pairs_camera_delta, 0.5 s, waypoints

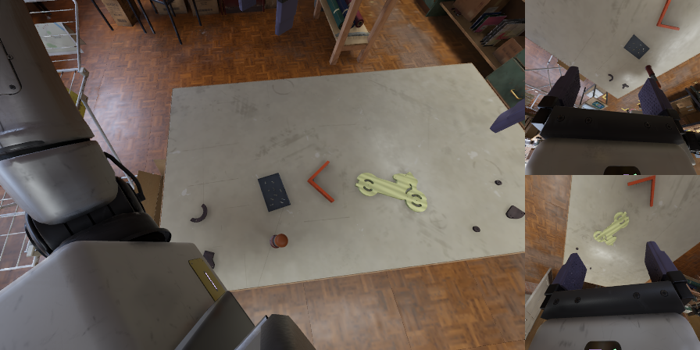R 374 -42 230, 0 36 93, -67 -69 27, 94. L 5 -315 340, 0 36 93, 67 69 -27, 94. Base. Head 48 69. Camera 722, 0 -36 -93

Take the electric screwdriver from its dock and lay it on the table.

R: position x=+0 y=+0 z=+0 rotation rx=+0.1 ry=+0.1 rz=+0.0 | L: position x=+0 y=+0 z=+0 rotation rx=+0.0 ry=-0.1 rz=+0.1 | base forward=-27 left=-37 turn_left=+11.9
